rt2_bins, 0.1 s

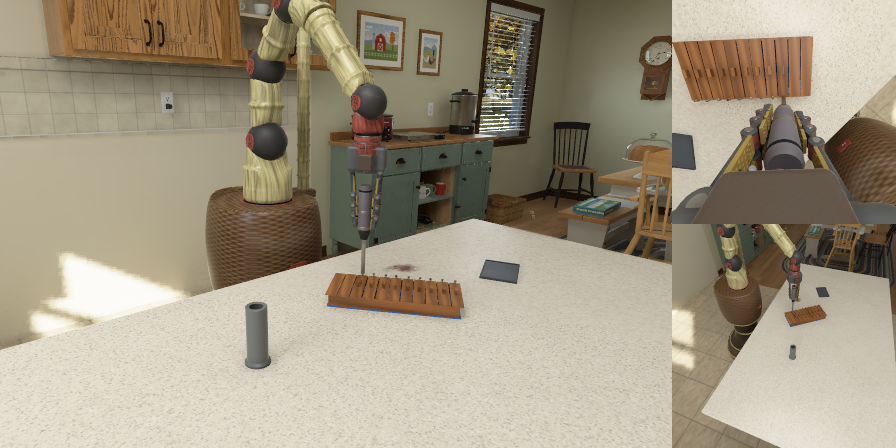R 521 -35 179, -2 2 -100, -78 -63 1, 32. Base. Camera 1313 -823 474, -72 63 -27, 66 76 2

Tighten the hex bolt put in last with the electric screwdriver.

0 128 128 127 128 128 128 255 128 128 128
